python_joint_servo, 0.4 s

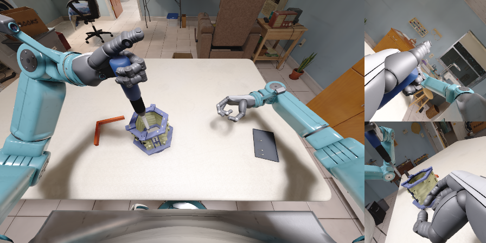R joints 52 40 -43 74 131 -89 -12, 437 -159 155, -78 54 -30, 56 83 3, 4, tips 17 33 106, 18 61 108, 6 43 74. L joints 47 38 -18 122 131 -68 48, 331 82 394, -78 -62 1, -62 78 1, 0, tips 66 -95 80, 22 -46 80, 5 -39 76. Torso joints 241. Base. Head 0 55. Camera 168 1 524, 57 0 -82, 0 -100 0
right.servo_j([0.916, 0.705, -0.747, 1.294, 2.290, -1.545, -0.202])
right.gripper.move(0.004)
right.move_thumb(0.017, 0.033, 0.106)
right.move_index(0.018, 0.061, 0.108)
right.move_middle(0.006, 0.043, 0.074)
left.servo_j([0.813, 0.665, -0.307, 2.121, 2.280, -1.179, 0.842])
left.gripper.move(0.000)
left.move_thumb(0.066, -0.095, 0.080)
left.move_index(0.022, -0.046, 0.080)
left.move_middle(0.005, -0.039, 0.076)
torso.move(0.241)
base.move(0.000, 0.000, 0.000)
head.move(0.002, 0.961)

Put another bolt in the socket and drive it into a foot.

right.servo_j([1.166, 0.627, -0.916, 1.049, 2.119, -1.916, -0.604])
right.move_middle(0.006, 0.044, 0.074)
left.servo_j([0.689, 0.732, -0.204, 2.149, 2.342, -1.225, 0.777])
left.move_thumb(0.064, -0.096, 0.080)
left.move_index(0.022, -0.046, 0.076)
left.move_middle(0.005, -0.041, 0.071)
torso.move(0.242)
